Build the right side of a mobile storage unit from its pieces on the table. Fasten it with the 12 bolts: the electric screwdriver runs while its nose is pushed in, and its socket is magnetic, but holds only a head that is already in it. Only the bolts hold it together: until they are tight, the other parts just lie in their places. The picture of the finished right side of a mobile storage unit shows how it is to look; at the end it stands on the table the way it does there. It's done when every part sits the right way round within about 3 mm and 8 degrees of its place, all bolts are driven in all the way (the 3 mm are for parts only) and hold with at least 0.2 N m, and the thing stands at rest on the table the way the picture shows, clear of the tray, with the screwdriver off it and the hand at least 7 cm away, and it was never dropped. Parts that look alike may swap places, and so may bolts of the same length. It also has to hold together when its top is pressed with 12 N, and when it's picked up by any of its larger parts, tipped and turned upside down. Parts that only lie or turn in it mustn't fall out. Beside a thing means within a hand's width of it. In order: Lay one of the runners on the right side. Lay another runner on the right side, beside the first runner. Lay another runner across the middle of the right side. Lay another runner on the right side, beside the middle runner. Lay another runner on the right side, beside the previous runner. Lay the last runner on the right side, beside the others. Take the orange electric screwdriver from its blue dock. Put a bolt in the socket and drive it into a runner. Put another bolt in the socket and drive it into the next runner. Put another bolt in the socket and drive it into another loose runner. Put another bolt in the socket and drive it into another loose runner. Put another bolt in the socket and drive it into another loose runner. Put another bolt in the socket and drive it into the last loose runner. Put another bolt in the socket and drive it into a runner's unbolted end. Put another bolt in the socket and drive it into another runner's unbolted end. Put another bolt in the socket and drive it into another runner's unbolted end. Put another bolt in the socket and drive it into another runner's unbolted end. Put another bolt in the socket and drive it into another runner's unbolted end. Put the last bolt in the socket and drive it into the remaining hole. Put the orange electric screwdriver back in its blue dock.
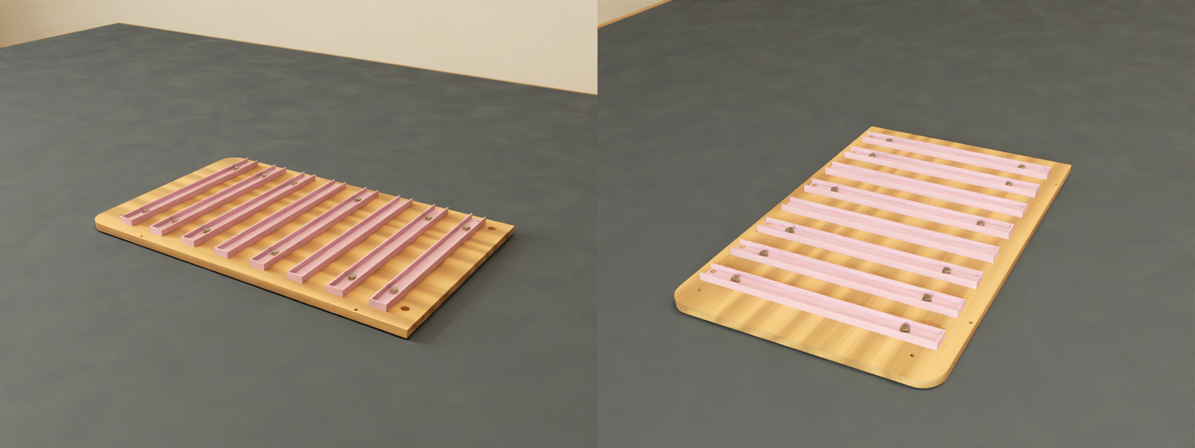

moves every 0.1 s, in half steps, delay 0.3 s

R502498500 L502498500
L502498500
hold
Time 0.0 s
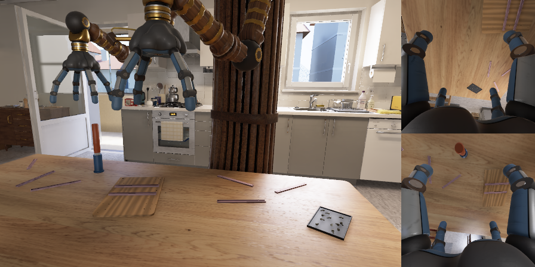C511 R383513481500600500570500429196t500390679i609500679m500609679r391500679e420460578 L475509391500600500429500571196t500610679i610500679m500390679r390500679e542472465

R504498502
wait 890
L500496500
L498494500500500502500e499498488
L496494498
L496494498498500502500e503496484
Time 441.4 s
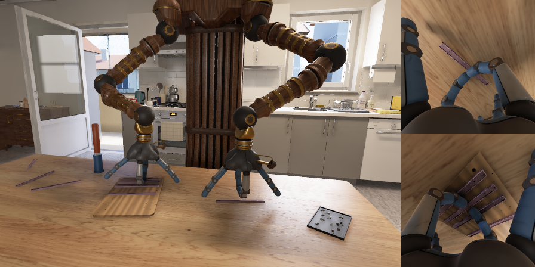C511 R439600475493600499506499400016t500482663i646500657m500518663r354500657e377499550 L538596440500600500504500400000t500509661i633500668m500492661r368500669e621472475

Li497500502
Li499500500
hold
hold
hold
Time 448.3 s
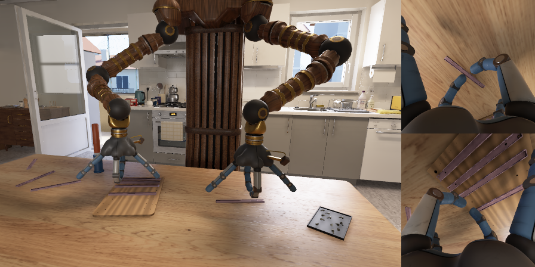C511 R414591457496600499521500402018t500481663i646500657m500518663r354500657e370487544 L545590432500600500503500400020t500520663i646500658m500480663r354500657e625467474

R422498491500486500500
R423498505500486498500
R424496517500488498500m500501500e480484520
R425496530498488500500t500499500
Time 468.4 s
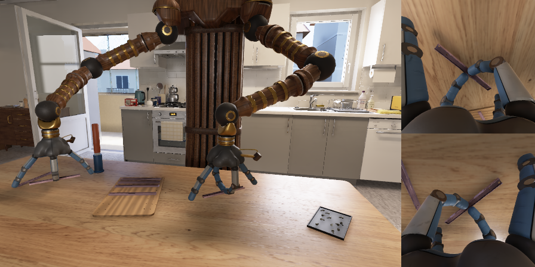C511 R352595470500600500555500416006t500487662i632500668m500513663r368500669e356476563 L521593443501600500551500414006t500513664i638500665m500487664r368500668e610482475

Re501496490 L463498509498464500500
R502496500 L461498509500466502500
L463498509500466500500
L463498509498466500500
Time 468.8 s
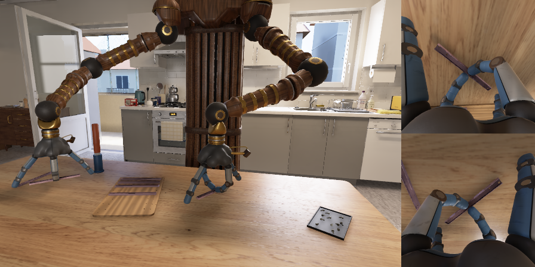C511 R352595470500600500555500416006t500487662i632500669m500513663r368500669e356476563 L511593445500600500576500435006t500513664i638500665m500487664r368500668e604487476

L461498511498466502500
L463498509500464502500
L463498509500464500500
L463500509498466500500
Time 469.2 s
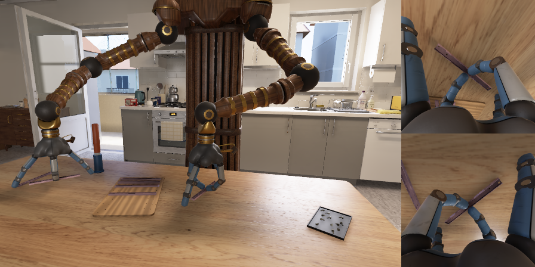C511 R352595470500600500555500416006t500487662i632500669m500513663r368500669e356476562 L502593446500600499590500457006t500513664i638500665m500487663r368500668e598492477

R502498502 L463500509498466500500e461516505
L463498509500464502500
L461496509500466502500
L463496509498466502500
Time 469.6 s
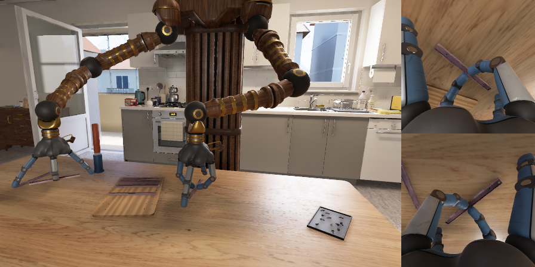C511 R352595470500600500555500416006t500487662i632500669m500513663r368500669e356476562 L494593448501600499598499480006t500513664i638500665m500487663r368500668e590497479

L463498509498464500500
L463498509500464500500
Rm500496497 L463498509498466502500t500497497e459508504
L463496507498466502500
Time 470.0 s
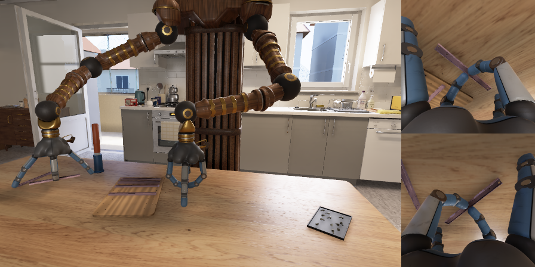C511 R352595470500600500555500416006t500487662i632500669m500513663r368500669e356476562 L484593449500600500599500512006t500513664i638500665m500487663r368500668e582501481

L463496509500466502500
Rt500502499 L463498509500466502500t500497498
L461496509498464502500
L461496509498464502500
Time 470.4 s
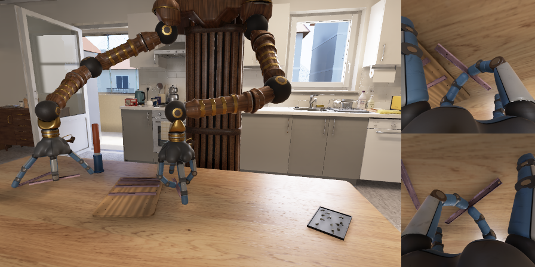C511 R352595470500600500555500416006t500487662i632500669m500513663r368500669e356475562 L476593451500600500592500538006t500513663i638500665m500487664r368500668e574503483

L463498509498466500500
L463498509500466500500e456500502
L461500509500466502500
L461498507498466502500
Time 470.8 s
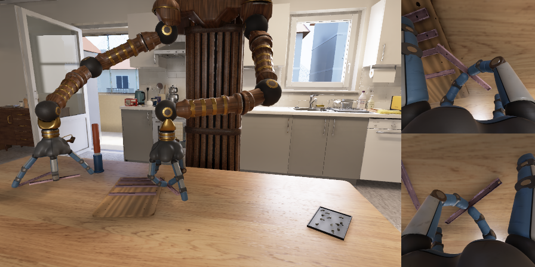C511 R352595470500600500555500416006t500487663i632500669m500513663r368500669e356475562 L467592452500600499578500562006t500513663i638500665m500487664r368500668e565506485

L463496509498464502500
L465496509498464502500
L465496509500466502500
L465498507500466502500e460494502
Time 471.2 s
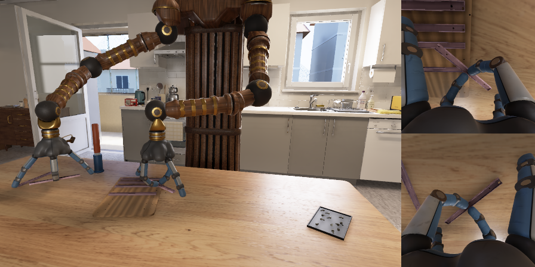C511 R352595470500600500555500416006t500487663i632500669m500513663r368500669e356476562 L459592453500600499561501579006t500513663i638500665m500487664r368500668e556506487

L463498505498466502500
L463496505498466502500
L463496509498464502500
L463498511500464502500
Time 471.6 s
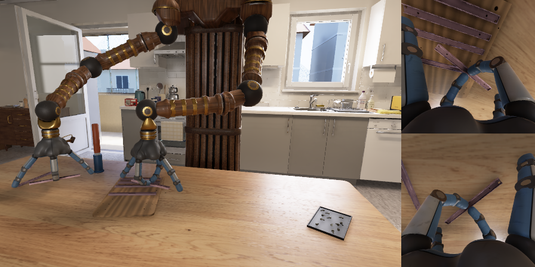C511 R352595470500600500555500416006t500487663i632500669m500513663r368500669e356476562 L450592455500600499537501593006t500513663i638500665m500487664r368500668e547506488

L463498511500466502500
L469506507498472502500
L478518504498480502500
L490522503498488502500
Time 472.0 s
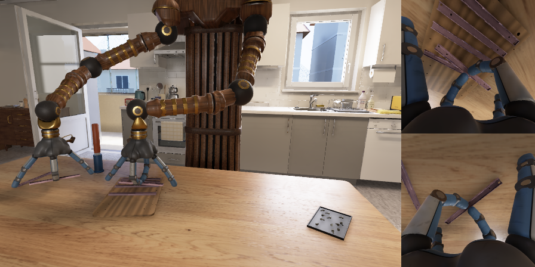C511 R352595470500600500555500416006t500487663i632500669m500513663r368500669e356476563 L441592456500600499509501600006t500513663i638500665m500487664r368500668e538505490

L500518502
L502512502500500502500
Rm500497498
hold
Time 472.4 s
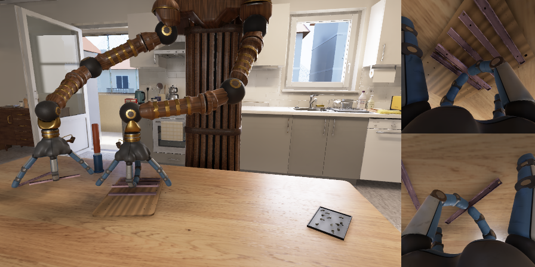C511 R352595470500600500555500416006t500487663i632500669m500513663r368500669e356476563 L437597457500600498495502600006t500513663i638500665m500487664r368500668e534505492

hold
hold
hold
hold
hold
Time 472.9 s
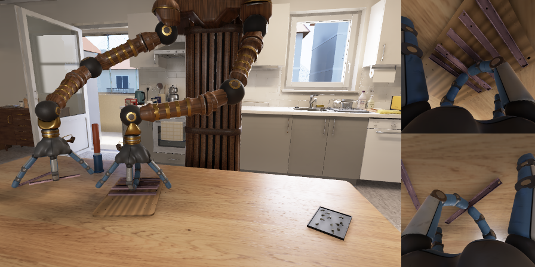C511 R352595470500600500555500416006t500487663i632500669m500513663r368500669e356476563 L437597457500600498496502600006t500513663i638500665m500487664r368500668e534505493

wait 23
Lm500505496
hold
hold
hold
hold
hold
hold
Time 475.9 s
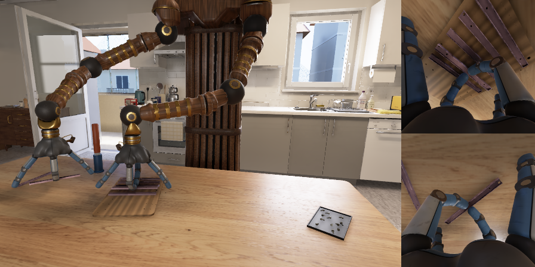C511 R352595470500600500555500416006t500487663i632500669m500513663r368500669e356476563 L437597457500600498496502600006t500513664i638500665m500487663r368500668e534505493

Lm500505497
hold
hold
hold
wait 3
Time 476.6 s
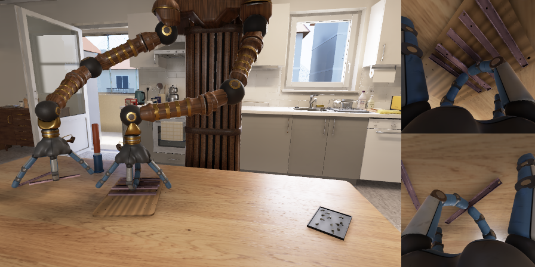C511 R352595470500600500555500416006t500487663i632500669m500513663r368500669e356476563 L437597457500600498496502600006t500513664i638500665m500487664r368500668e534505493

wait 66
L502502502
L502504504
L502506504500500502500e494494497
L502504502
L504502500
L504502500
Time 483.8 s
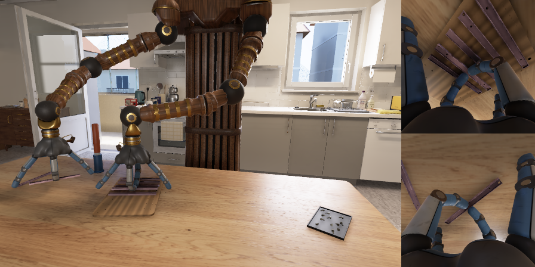C511 R352595470500600500555500416006t500487663i632500669m500513663r368500669e356476562 L436599457499600498496502600006t500513664i638500665m500487664r368500668e534505493

L502502500
L502502500
L502502502
hold
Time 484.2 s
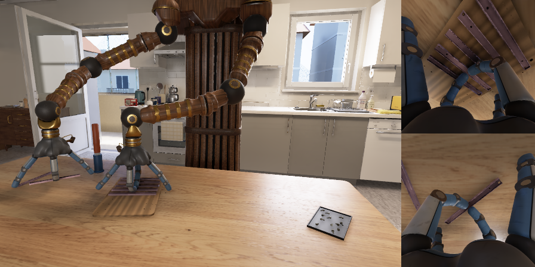C511 R352595470500600500555500416006t500487663i632500669m500513663r368500669e356476562 L436599457499600498496502600006t500513664i638500665m500487664r368500668e533505493

L502502500m500504497
hold
hold
Rm500499500 L502498502
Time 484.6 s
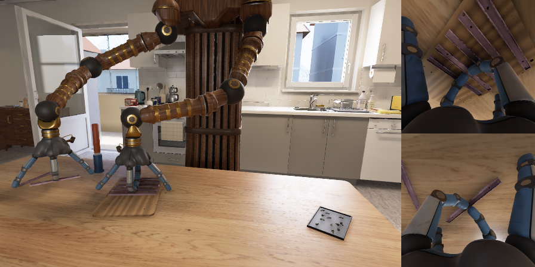C511 R352595470500600500555500416003t500489662i632500669m500511661r368500669e356476562 L436600457499600498496502600006t500513663i638500665m500488663r368500668e533505493

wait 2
Rt500501500
hold
Rm500499500
hold
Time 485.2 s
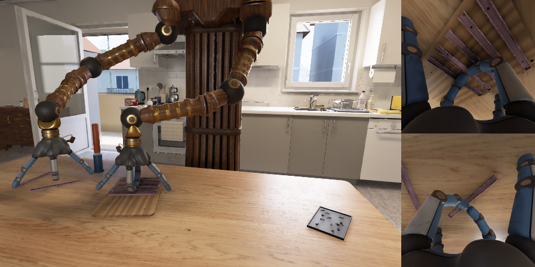C511 R352595470500600500555500416000t500491662i632500669m500509661r368500669e356476562 L436600457499600498496502600006t500513663i638500665m500488663r368500668e533505493

hold
Rt500501500
hold
hold
Rm500499500
hold
hold
Rt500501500m500499499
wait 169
Rt500499500i502500499m500500499r498500499 Lt500499499m500502499
Rt500495501i507500494m500505501r493500495 Lt500501500m500499500
Rt500491501i512500491m500510502r488500491
Rt500491501i511500491m500510502r488500490 Lt500502500m500498500
Ri509500493 Lt500505500i503500498m500495500r496500497
Rt500497500 Li505500496r491500494
Ri504500497 Li506500495r489500492
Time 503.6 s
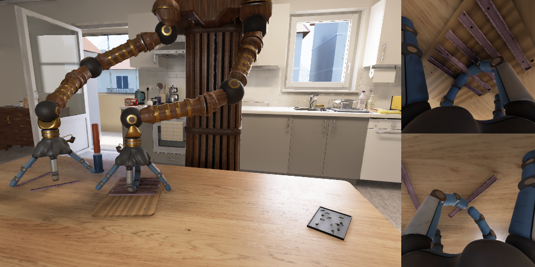C511 R352595470500600500555500416014t500483663i643500660m500516663r358500661e356476562 L436600457499600498496502600008t500514663i638500665m500487663r368500668e533505493

Ri502500498
R502502500 Li504500497
R504512498 Lr497500497
R506520499500498500500 L504492500r498500498
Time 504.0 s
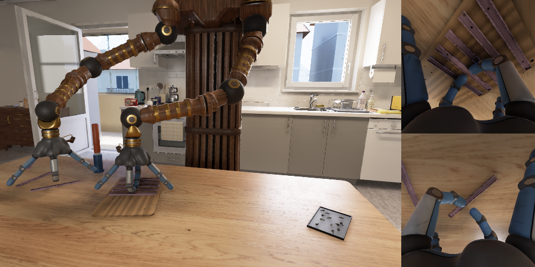C511 R352595470500600500555500416020t500480663i645500658m500519663r354500657e356476562 L436600457499600498496502600016t500518663i643500661m500483663r358500661e533505493

R506524499 L504484500
R504520500 L510470501i502500498r497500497
R504512502m500499500 L518458500r497500497
R502506502t500505500m500495500 L543458492i503500497
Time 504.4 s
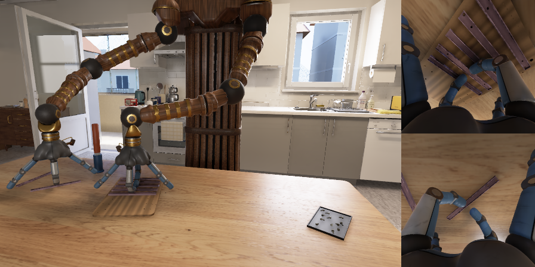C511 R352600469500600500555500417020t500480663i646500658m500519663r354500657e358478561 L436597457499600498496502600016t500518663i643500660m500482663r359500662e534505492

L572470482i504500496r497500497
Rt500505500m500495500 L589480474m500499500r494500494e571516492
Rt500505500m500494500 L593484472502500498500
Rt500505500m500495500 L595484474i505500496
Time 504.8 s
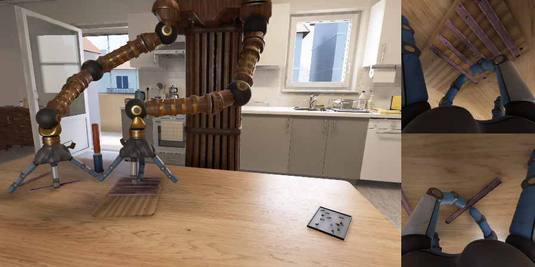C511 R352602469500600500555500417013t500484663i646500658m500516663r354500657e359480560 L445590455498600498496502600016t500518663i643500660m500482663r361500664e545508491

Rt500505500m500494500 L596482476e570514504
Rt500502498i499500501m500497497r502500502 L596480476t500501500i503500497
Ri495500504r504500504 L598482477502500498500
Ri494500505r505500504 L599482475e564506508
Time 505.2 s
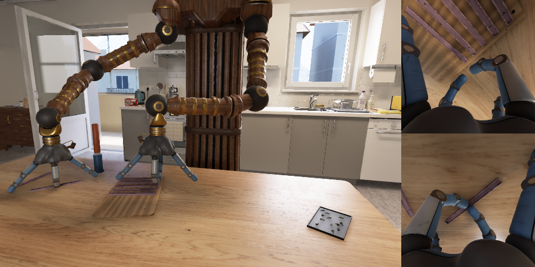C511 R352601469500600500555500417006t500487665i646500658m500513665r354500657e358479560 L468586448498600498496502600017t500518663i646500657m500482663r360500663e563513493

Ri494500505r506500505 L597480472
Ri495500504m500497498r505500504 L597480472502500496500m500499500
Rr504500503 L594482476e554498507
L594482476
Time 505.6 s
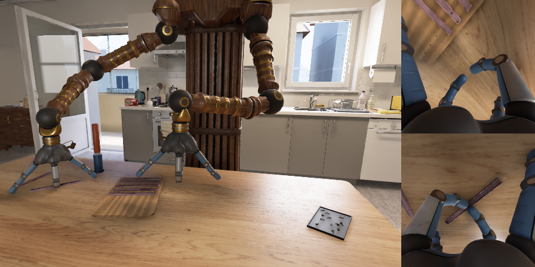C511 R352602469500600500555500417007t500487663i640500663m500513663r360500662e359480560 L490581442498600499496501600018t500519663i646500657m500482663r360500663e579516497

L597480474
L588482478e548492506
L574484480502498498500
L553488487
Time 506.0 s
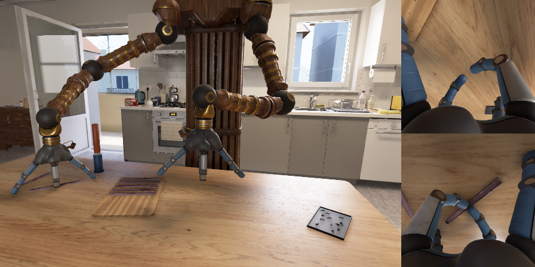C511 R352602469500600500555500417007t500487663i637500664m500513663r363500665e359480560 L510577437499600499496501600019t500519663i646500657m500481663r360500663e592517501

L535494493
L518496496
L508498499
hold
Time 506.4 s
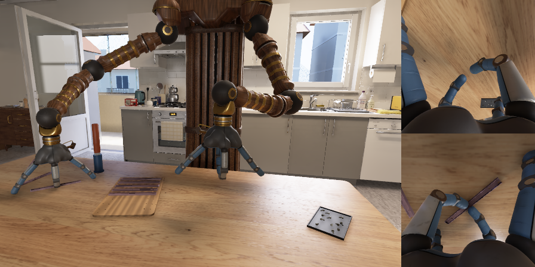C511 R352602469500600500555500417007t500487663i637500665m500513663r363500665e359480560 L520575434499600500496500600019t500519663i646500657m500481663r360500663e599516503

hold
hold
hold
hold
hold
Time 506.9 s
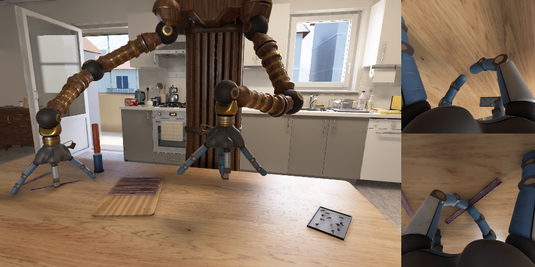C511 R352602469500600500555500417007t500487663i637500665m500513663r363500665e359480560 L520575434500600500495500600019t500519663i646500657m500481663r360500663e599516503

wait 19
Rm500498499
hold
hold
hold
Rt500502498
hold
hold
hold
hold
hold
hold
